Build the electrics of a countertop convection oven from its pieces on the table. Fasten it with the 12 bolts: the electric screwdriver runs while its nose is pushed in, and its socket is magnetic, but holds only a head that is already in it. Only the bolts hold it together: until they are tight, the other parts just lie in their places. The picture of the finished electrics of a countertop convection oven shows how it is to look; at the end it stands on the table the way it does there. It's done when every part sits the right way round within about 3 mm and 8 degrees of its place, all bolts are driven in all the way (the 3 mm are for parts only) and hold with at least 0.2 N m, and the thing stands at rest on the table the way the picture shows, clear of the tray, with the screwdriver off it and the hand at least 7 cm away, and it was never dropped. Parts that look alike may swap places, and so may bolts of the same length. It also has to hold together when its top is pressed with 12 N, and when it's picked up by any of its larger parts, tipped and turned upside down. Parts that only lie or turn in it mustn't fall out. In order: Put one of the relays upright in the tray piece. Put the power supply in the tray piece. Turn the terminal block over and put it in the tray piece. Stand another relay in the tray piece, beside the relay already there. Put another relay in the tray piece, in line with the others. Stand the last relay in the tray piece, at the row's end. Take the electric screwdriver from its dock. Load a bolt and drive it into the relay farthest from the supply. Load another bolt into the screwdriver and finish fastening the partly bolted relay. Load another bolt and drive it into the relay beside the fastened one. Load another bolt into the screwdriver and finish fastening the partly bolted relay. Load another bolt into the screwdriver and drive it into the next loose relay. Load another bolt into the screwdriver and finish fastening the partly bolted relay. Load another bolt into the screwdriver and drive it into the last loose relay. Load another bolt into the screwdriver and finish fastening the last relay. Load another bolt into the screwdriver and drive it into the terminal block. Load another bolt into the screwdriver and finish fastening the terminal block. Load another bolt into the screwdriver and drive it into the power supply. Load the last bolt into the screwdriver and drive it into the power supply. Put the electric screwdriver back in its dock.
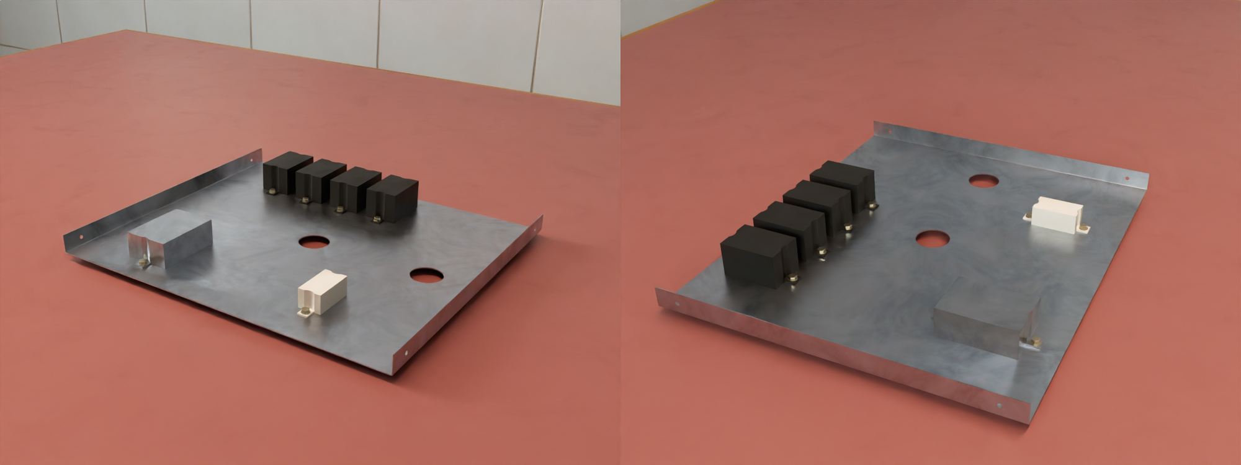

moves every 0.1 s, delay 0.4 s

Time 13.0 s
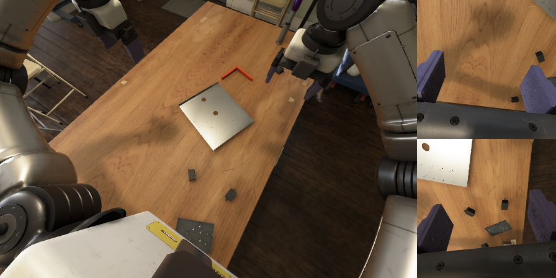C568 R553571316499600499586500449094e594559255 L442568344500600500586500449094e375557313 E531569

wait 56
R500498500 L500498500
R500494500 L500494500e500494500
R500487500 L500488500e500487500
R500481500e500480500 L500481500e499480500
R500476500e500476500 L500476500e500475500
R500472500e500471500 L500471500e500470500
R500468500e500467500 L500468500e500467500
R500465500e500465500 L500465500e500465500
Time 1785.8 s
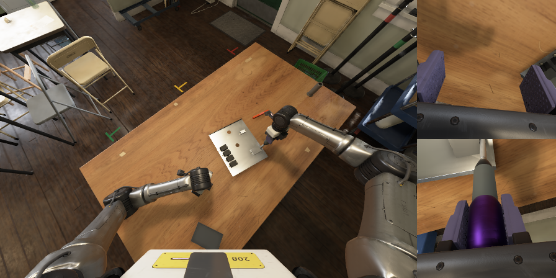C569 R586674316508598480588502547036e626600262 L493681261501600500551499586094e416650239 E500569

R501504499e498499502
R501505498
hold
hold
R500504499
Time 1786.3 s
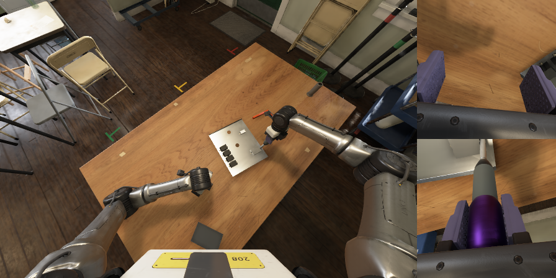C569 R585675316509598480588502547036e625600262 L493681261501600500551499586094e416650239 E500569

hold
hold
hold
hold
hold
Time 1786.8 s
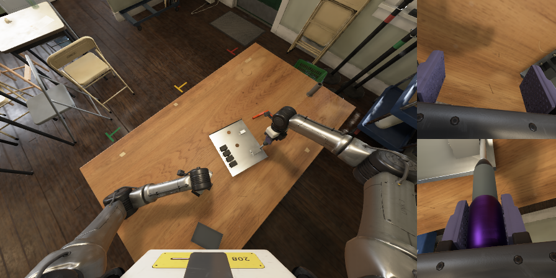C569 R585676316509598480588502547036e625601262 L493681261501600500551499586094e416650239 E500569

hold
hold
hold
hold
hold
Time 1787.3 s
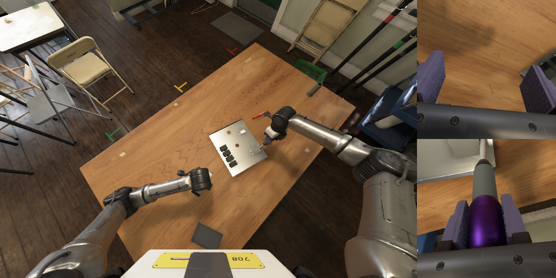C569 R585676316509598480588502547036e625601262 L493681261501600500551499586094e416650239 E500569

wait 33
R501503498
R501501498
R501500498
R501498499
R501495499
R501494499
R501493500
R501494500
R499496501
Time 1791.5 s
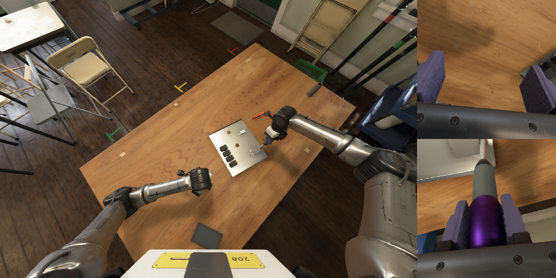C569 R585675316509598480588502547036e626600262 L493681261501600500551499586094e416650239 E500569

hold
R500498501
hold
hold
R500499500
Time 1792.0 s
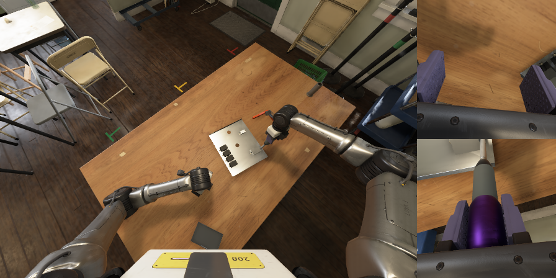C569 R586673315509597480588501547036e626599262 L493681260501600500551499586094e416650239 E500569

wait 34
R500496500
R501492500
R501485501
R500478502
R502472505500501500500
R506470507500503500500
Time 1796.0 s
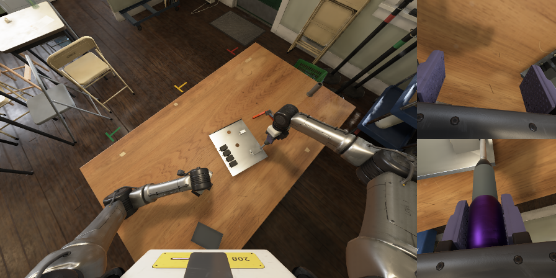C569 R586671315509597480588501547036e627599262 L493681260501600500551499586094e416650239 E500569

R512469511500506500500
R518469514500508500500
R523469516500509500500
R524469517500510500500e505483501
R522472517500509500500
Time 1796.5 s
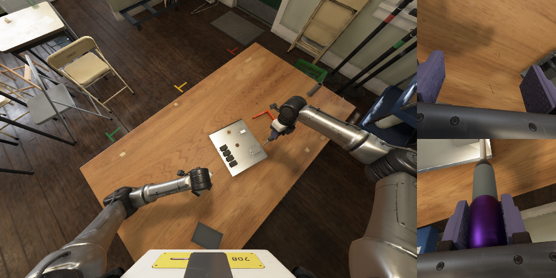C569 R588658318508597479590501543036e629593262 L493681260501600500551499586094e416650239 E500569

R520476516500508500500
R515483512500506500500
R511489508500504500500
R506494504
R502497502
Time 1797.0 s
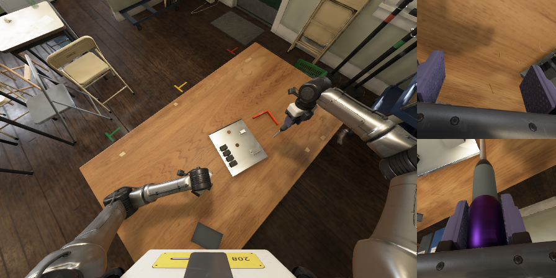C569 R599643326505597478596502528036e631586263 L493681261501600500551499586094e416650239 E500569

hold
hold
hold
hold
hold
R500499501 B502499500
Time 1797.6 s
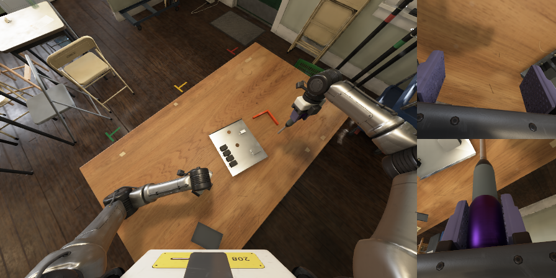C569 R602640329504597478597502525036e631585263 L493681260501600500551499586094e416650239 E500569

B506494500
B511488500
B517483500
B522477500
B526471500
B531467500
B535463500
B538459500
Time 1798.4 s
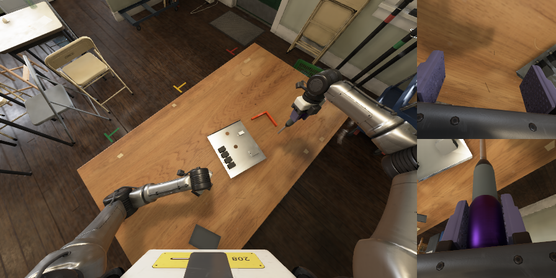C569 R607639328504597478597502524036e637583264 L498679260501600500552499586094e422648241 E500569

B542455500
L501500501 B545452500
B547449500
B549448500
B550447500
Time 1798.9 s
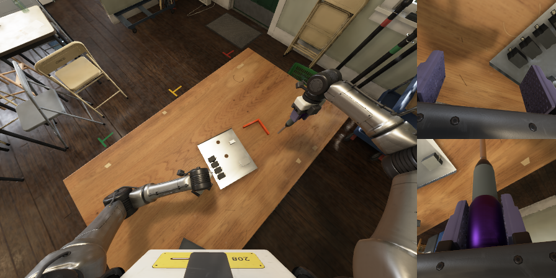C568 R608641336504597478597502525036e638586273 L499682268501600500551499586094e424651249 E500569

B551446500
B551445500
B551445500
B550447500
B548449500
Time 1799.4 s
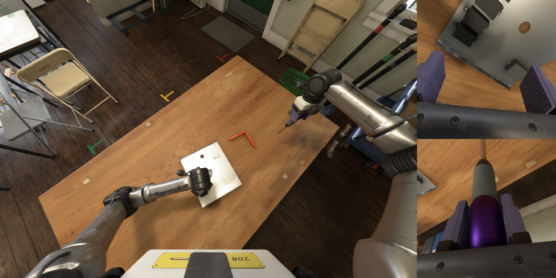C569 R611637335504597478597502525036e639582270 L502678267501600500551499586094e424647246 E500569

B546451501
B544453501
B541456500
B537460500
B533465500
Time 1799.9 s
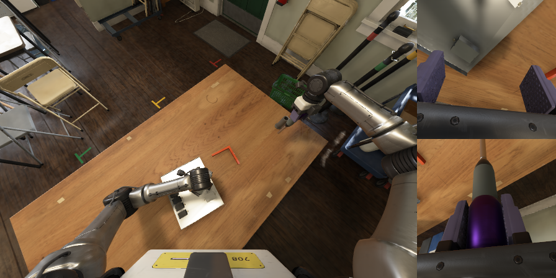C568 R614639337504597478597502525036e642584271 L504680269501600500551499586094e427649248 E500569

B529470500
B524474500
B519479500
B514485500
B509491500
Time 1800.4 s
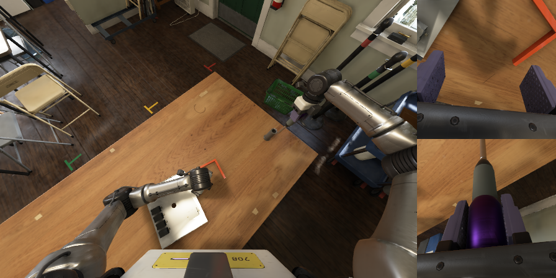C569 R607641332504597478597502525036e636586266 L499682263501600500551499586094e421651241 E500569

hold
hold
hold
hold
hold
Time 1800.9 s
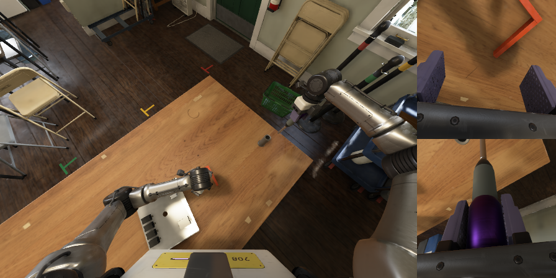C569 R601639330504597478597502525036e629583264 L492680262501600500551499586094e415649240 E500569

hold
hold
hold
hold
hold
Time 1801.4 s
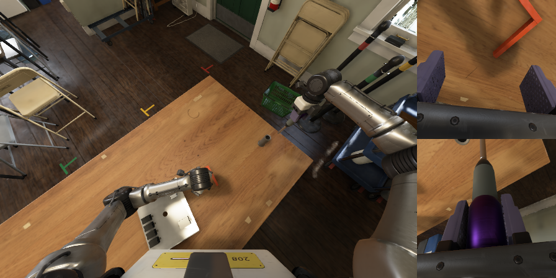C569 R601639329504597478597502525036e629583264 L492680261501600500551499586094e414649239 E500569

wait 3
R491497498
R478495494
R470496492
R471501491
R480503494500501500500
R491502497
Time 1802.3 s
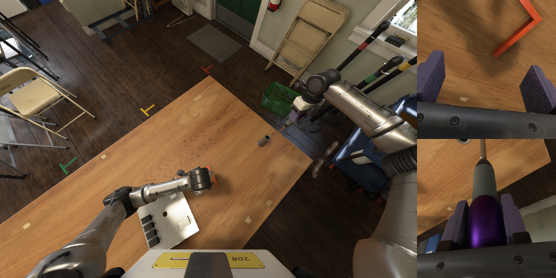C569 R597638328504597478597502525036e629584264 L492680261501600500551499586094e414649239 E500569

hold
hold
hold
hold
hold
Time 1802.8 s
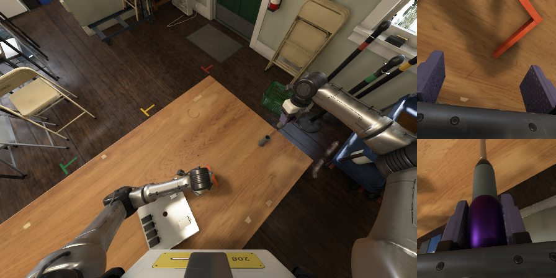C569 R588639325504597478597501524036e627585265 L492680261501600500551499586094e414649239 E500569

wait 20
R500502500
R501506500
R501510500
R502512500
R501515500
R501516499
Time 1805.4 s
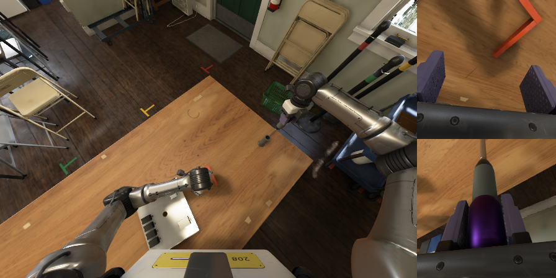C569 R588640325504597478597502524036e627586265 L492680261501600500551499586094e414649239 E500569

R499516499
R500515500
R500516501
R500519500
R500523500
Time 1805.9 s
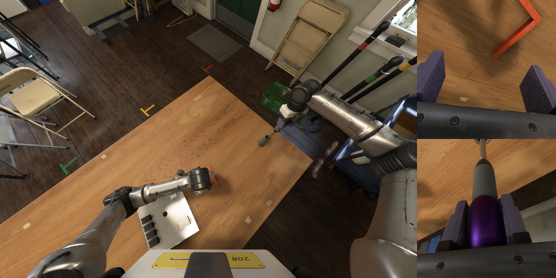C569 R589649325504597478597502524036e626589265 L492680261501600500551499586094e414649239 E500569

R501527500e495508502
R500529500
R500527500
R500524500
R500518501
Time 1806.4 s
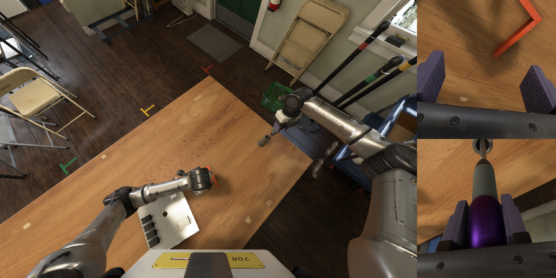C569 R589660325504597478597502524036e624594265 L492680261500600500551499586094e414649239 E500569

R500513501
R500509501
R500506501
R501504500
hold
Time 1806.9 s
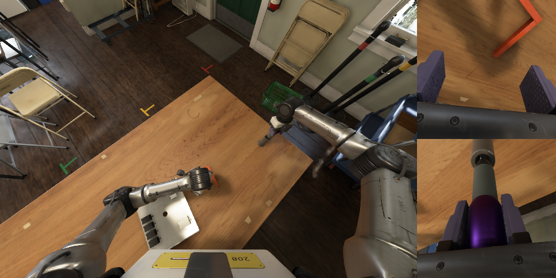C569 R588672325504597478597502524036e621599266 L492680261500600500551499586094e414649239 E500569

R502501499
R502501499500500499500
hold
hold
hold
